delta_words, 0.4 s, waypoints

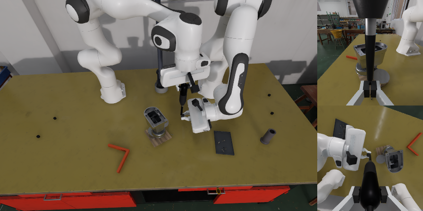R 88 493 550, 0 100 0, -96 0 -28, 33. L 98 698 550, -99 15 -2, -2 0 100, 2. Camera 884, -3 74 67, 100 4 0

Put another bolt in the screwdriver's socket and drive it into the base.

R down 8 tipaway 0 close 10 L up 2 tipaway 0 close 1
